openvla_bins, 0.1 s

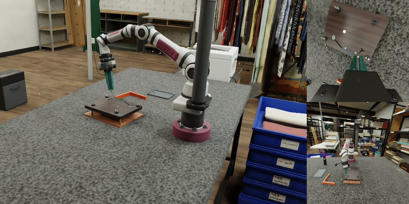R -223 -76 1505, 14 97 18, -94 7 33, 7. Camera 587, 4 -93 -36

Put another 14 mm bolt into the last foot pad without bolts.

118 133 114 117 114 135 23
